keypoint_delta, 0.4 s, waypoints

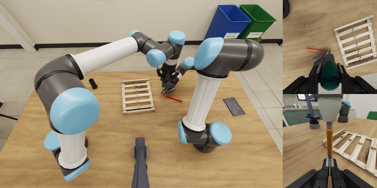R 172 786 511, -62 39 -68, -74 1 68, 2. L 156 598 494, 0 100 -1, -98 0 22, 37. Camera 850, 0 85 53, 100 0 0

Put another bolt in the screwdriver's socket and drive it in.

R500500500510500490490501509 L500500500509499498490499502
